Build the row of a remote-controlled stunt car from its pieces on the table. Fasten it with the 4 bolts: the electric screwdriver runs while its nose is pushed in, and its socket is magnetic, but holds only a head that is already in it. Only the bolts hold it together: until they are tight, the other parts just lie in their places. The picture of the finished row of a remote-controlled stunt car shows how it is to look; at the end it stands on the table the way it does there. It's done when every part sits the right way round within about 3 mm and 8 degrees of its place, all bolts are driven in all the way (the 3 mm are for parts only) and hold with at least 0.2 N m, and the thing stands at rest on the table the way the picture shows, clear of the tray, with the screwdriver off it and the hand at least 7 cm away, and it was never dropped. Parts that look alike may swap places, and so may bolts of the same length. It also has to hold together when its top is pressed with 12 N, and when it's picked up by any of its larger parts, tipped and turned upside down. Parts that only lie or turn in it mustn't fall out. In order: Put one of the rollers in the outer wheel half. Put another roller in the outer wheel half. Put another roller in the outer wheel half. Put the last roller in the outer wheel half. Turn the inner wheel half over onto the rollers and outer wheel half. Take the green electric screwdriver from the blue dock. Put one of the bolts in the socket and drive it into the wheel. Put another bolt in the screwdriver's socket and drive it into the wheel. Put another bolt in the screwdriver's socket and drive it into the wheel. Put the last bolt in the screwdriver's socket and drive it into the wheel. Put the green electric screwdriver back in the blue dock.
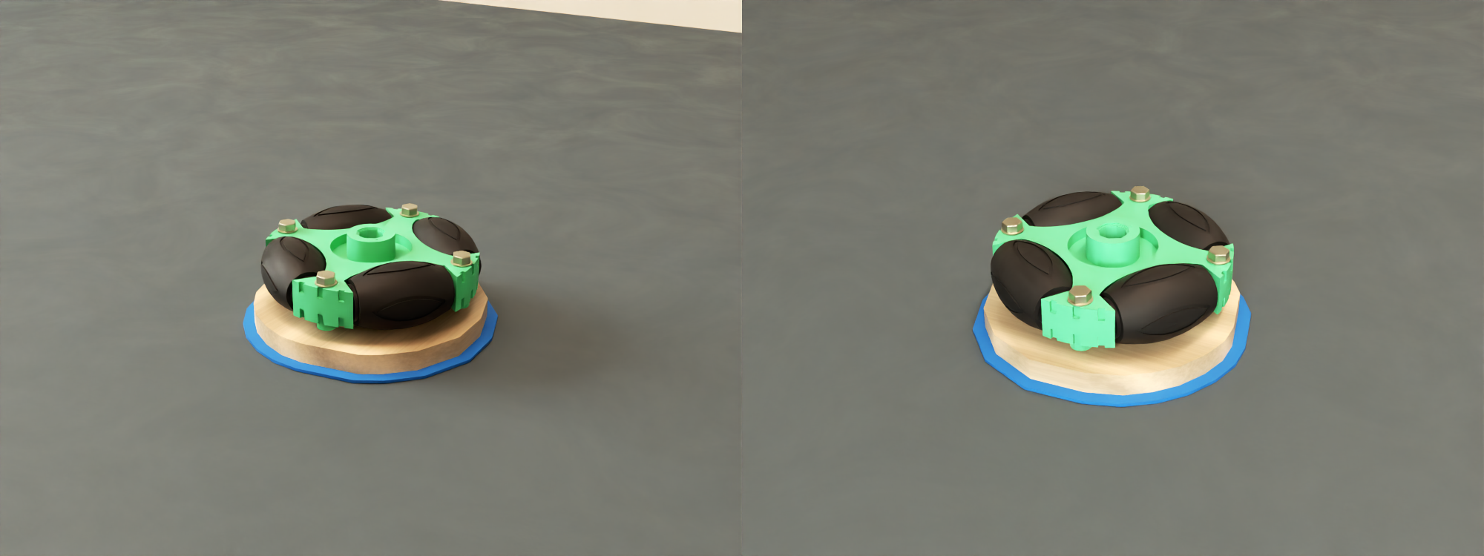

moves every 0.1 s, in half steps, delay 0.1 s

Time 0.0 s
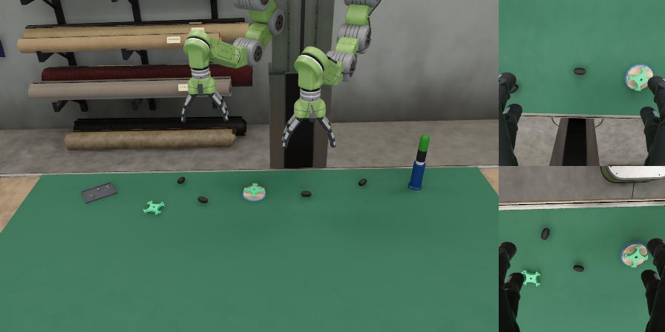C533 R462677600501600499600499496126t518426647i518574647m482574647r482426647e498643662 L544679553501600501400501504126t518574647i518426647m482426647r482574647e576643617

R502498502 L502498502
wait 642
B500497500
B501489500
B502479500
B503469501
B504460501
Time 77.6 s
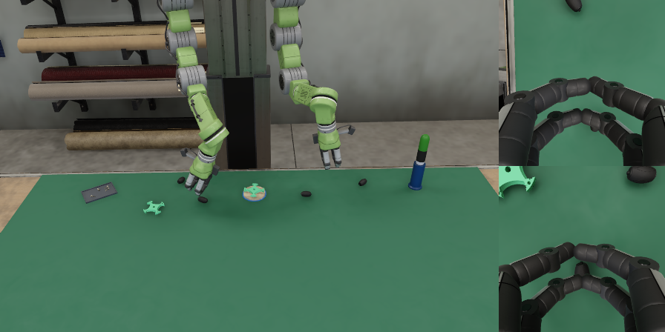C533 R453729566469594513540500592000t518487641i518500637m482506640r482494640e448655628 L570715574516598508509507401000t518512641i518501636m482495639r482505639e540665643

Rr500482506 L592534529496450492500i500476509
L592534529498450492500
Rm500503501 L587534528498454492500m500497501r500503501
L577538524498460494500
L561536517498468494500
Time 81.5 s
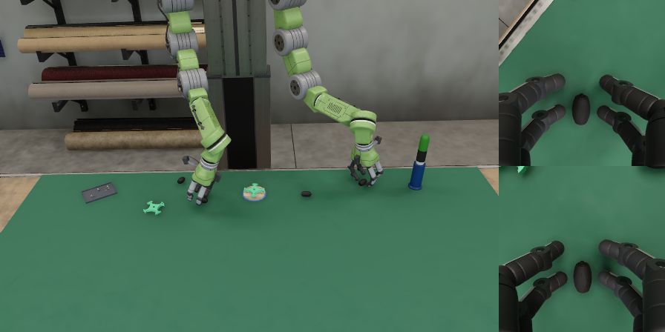C533 R454736565469594512537500593033t518476647i518525646m482524647r482476646e448657627 L602737583516598515564501423032t518524646i518476646m482475647r482525647e550668639

Rt500505500i500496500m500495500r500505500 Lt500495500i500504500m500505500r500495500
Rt500505500i500496500m500495500r500505500 Lt500495500i500504500m500505500r500495500
Rt500505500i500496500m500495500r500505500 Lt500495500i500504500m500505500r500495500
Rt500505500i500496500m500495500r500505500 Lt500495500i500504500m500505500r500495500
Rt500505500i500496500m500498500r500505500 Lt500495500i500504500m500505500r500495500
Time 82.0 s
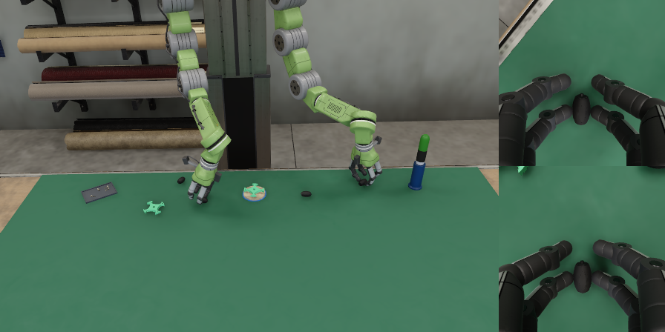C533 R454736565469594512537500593019t518484646i518519646m482518647r482483647e448657627 L602737583516598515564501423018t518516646i518482646m482483647r482517647e550668639

Rt500505500i500496500m500500499r500500499 Lt500495500i500504500m500501500r500499500
Rt500505500i500496500m500500499r500500499 Lt500495500i500504500m500500499
Rt500505500i500496500 Lt500495500i500504500m500500499r500500499
Rt500505500i500496500 Lt500495500i500504500
Rt500505500i500496500r500500501 Lt500495500i500505500
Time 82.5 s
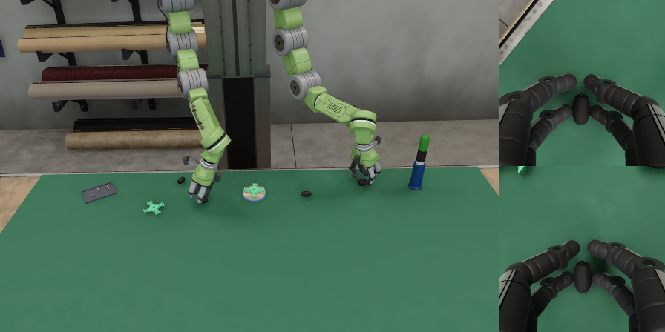C533 R454736565469594512537500593006t518492647i518513646m482518646r482483646e448657627 L602737583516598515564501423005t518508646i518487646m482483647r482517647e550668639

Ri500496500m500500501r500500501 Li500505500
Ri500496500m500500501r500500501 Li500505500
Ri500495500m500501500r500500499 Li500505500
Ri500495500m500500499r500500499 Lt500498499i500503499m500503499r500497499
Rt500502499i500497499m500496499r500505499 Lt500493496i500509495m500510496r500490496
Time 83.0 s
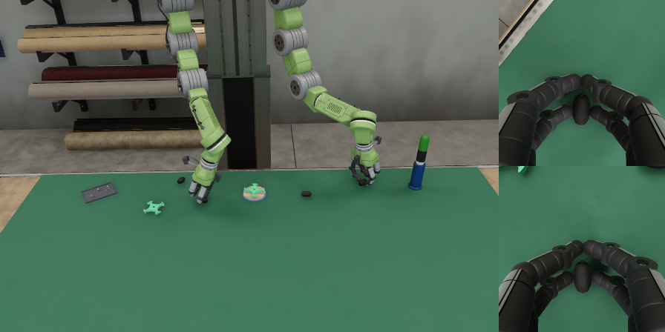C533 R454736565469594512537500593000t518495647i518509647m482518647r482482647e448657627 L602737583516598515564501423000t518505647i518492647m482483647r482517647e550668639

Rt500507496i500491495m500488496r500512496 Lt500487493i500517490m500519492r500482492
Rt500513493i500483490m500480492r500520492 Lt500483491i500523487m500525489r500476489
Rt500517490i500477486m500474488r500525488 Li500523487m500524489
Rt500516491i500477487r500525488
Rm500476489
hold
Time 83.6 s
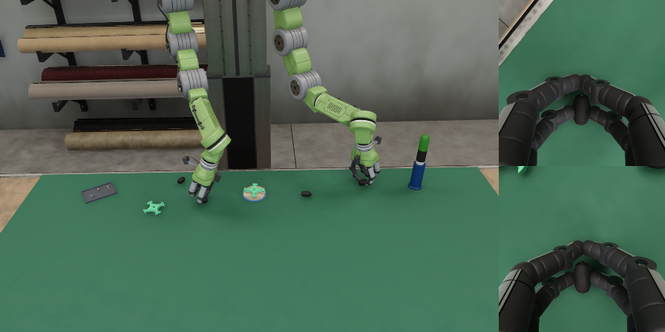C533 R454736565469594512537500593000t518497645i518507646m482515646r482485646e448657627 L602737583516598515564501423000t518503646i518493646m482485646r482514645e550668639

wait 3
R498492502 L498494502
R500484502 L498488502
R504472504498494500500 L496476500
R512462505496486500500 L488466501
R532464508490470499500 L466466500500500504500
R553474509482454497500 L442474499502500506500
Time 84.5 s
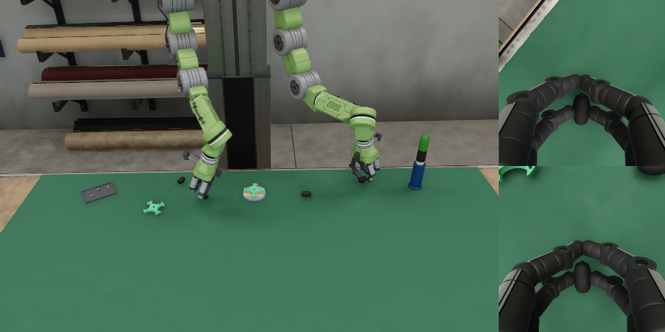C533 R455730565469595509532502595000t518497645i518507646m482515646r482485646e448657630 L601732583516598515563501423000t518503646i518493646m482486646r482514645e549668640

R567484513476440495500 L422484498502502506500
R573490512474434495500 L408494497502502508500
R573494514474432495500 L404498495502502510500
R571498514474432495500 L406498493504502510500
R567502513476436495500 L404498493504502510500
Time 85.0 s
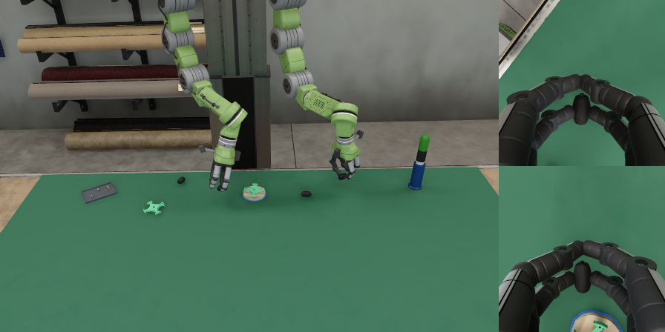C533 R471726568476594474480522596000t518497645i518507646m482515646r482485646e446662648 L580729582511598516562506422000t518503646i518493646m482486646r482514645e543669643

R559504511478442495500 L404500493502502510500
R540506508484460495500 L404498493502500510500
R522508505492478496500 L404496493502500510500
R508508502496490498500 L404496493502502510500
R502502502498496498500 L404496495502502510500
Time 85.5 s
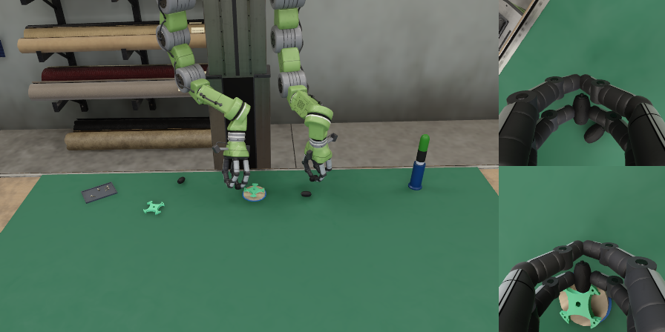C533 R483728569495588453444536574000t518497645i518507646m482515646r482485646e442665658 L554728580504598519560513421000t518503646i518493646m482486646r482514645e538669643

L410496497502502510500
L416498496502500508500
L438498497502500506500
L462498500500500506500
R500500500 L482498501
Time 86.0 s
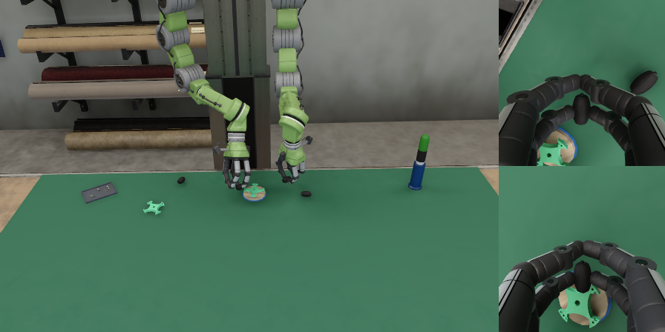C533 R484728569496588452443537573000t518497645i518507646m482515646r482485646e441666658 L532728578498598521558518421000t518503646i518493646m482486646r482514645e534669642

hold
L500500502500500500500
hold
hold
hold
